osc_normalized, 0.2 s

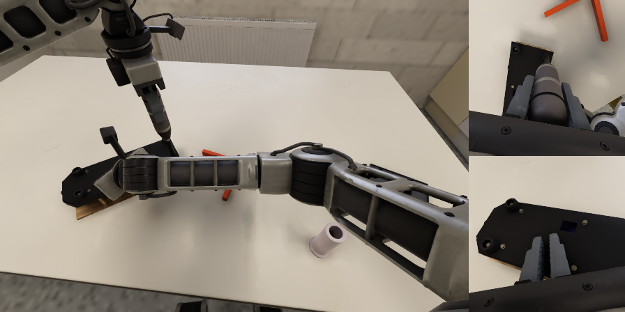R 436 255 77, 51 62 -60, 77 -63 0, 9. L 475 118 225, 1 -1 -100, -91 -42 -1, 35. Base. Head -6 50. Camera 115 -9 487, 64 -7 -77, -10 -99 0

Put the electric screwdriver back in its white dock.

[0.000, 0.000, 0.000, 0.000, 0.000, 0.000, 0.82, 0.002, 0.000, 0.009, 0.000, 0.000, 0.000, 0.54, 0.000, 0.000, 0.000, 0.000, 0.000]
